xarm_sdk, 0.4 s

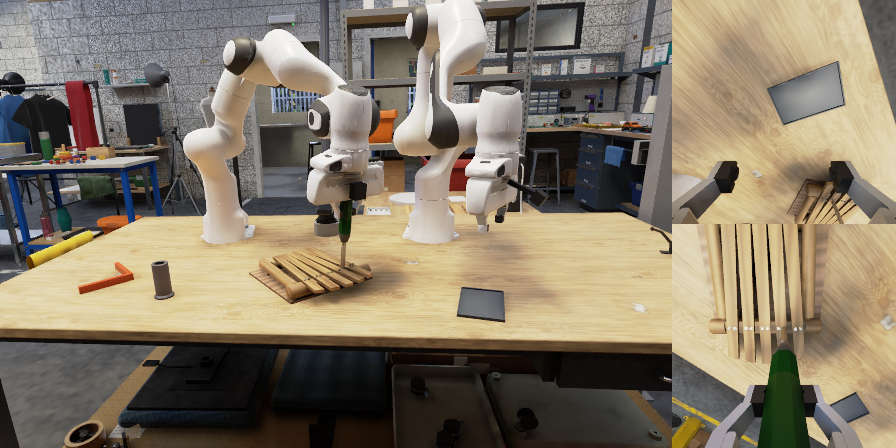R 478 110 196, -10 -9 -99, -65 76 -1, 29. L 520 440 180, -1 0 -100, 82 -57 0, 80. Camera 1460 198 436, -96 -11 -26, -10 99 -4
right.set_servo_cartesian([478.2, 110.3, 196.4, -179.7, -8.0, -139.7])
right.set_gripper_position(304)
left.set_servo_cartesian([520.4, 439.5, 179.9, -179.7, 0.4, 55.1])
left.set_gripper_position(850)

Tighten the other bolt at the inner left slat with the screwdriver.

right.set_servo_cartesian([470.5, 103.1, 197.0, -180.0, -4.4, -139.7])
right.set_gripper_position(0)
left.set_servo_cartesian([520.4, 439.5, 180.0, -179.7, 0.4, 55.1])
